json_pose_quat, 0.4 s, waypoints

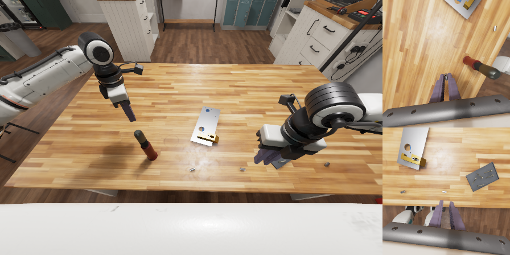R 299 -239 161, 1 0 -100, -14 -99 0, 20. L 481 246 170, -2 4 -100, -89 -45 0, 11. Base. Head 0 55. Camera 142 0 577, 57 0 -82, 0 -100 0
{"right": {"position": [0.299, -0.239, 0.161], "rotation": [0.001, -0.997, 0.071, -0.003], "gripper": 0.020}, "left": {"position": [0.481, 0.246, 0.170], "rotation": [0.012, -0.852, 0.523, 0.016], "gripper": 0.011}, "base": [0.000, 0.000, 0.000], "head": [0.000, 0.960]}

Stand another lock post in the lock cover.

{"right": {"position": [0.299, -0.239, 0.162], "rotation": [0.002, -0.997, 0.071, -0.003]}, "left": {"position": [0.523, 0.115, 0.197], "rotation": [-0.059, -0.909, 0.387, -0.139], "gripper": 0.000}}
